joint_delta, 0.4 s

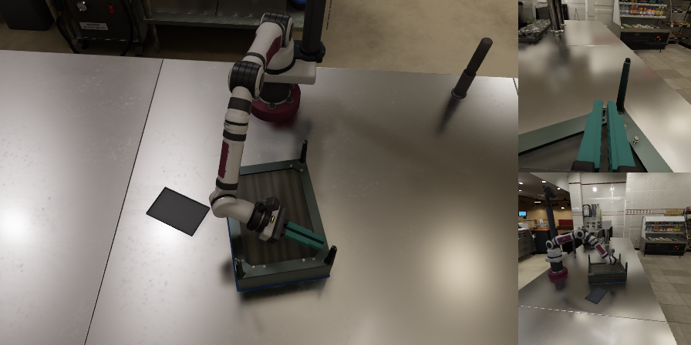R joints 10 66 73 52 89 20, 532 138 115, 19 92 -33, 98 -21 -4, 6. Camera 981 36 1108, -54 -5 -84, -8 100 0

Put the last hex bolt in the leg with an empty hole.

R502504500499499496494
